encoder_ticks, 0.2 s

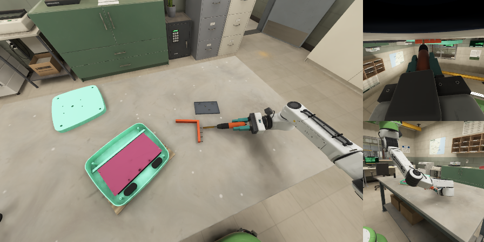R joints 92 53 -94 77 130 -75 74, 734 -205 811, 39 88 -28, -92 36 -15, 30. Torso joints 445. Base. Head -20 56. Camera 509 171 1354, 52 -19 -83, -34 -94 0
3100,2652,978,2919,3530,1199,2888,30,445,0,0,2048,1822,2686

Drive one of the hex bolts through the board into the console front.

3102,2652,977,2922,3529,1200,2889,0,445,0,0,2048,1823,2686
